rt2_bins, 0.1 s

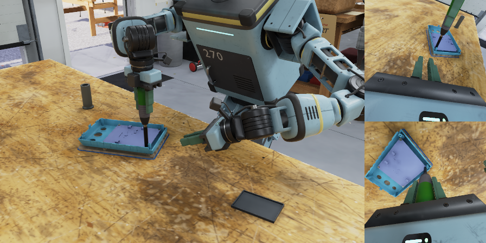R 543 48 168, 1 0 -100, -6 100 0, 34. L 544 228 125, 31 -85 -42, -94 -34 0, 13. Base. Camera 1156 832 597, -63 -64 -44, -71 71 -1

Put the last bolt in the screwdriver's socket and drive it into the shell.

0 128 128 128 128 128 128 200 128 128 128 128 128 128 224 128 128 128
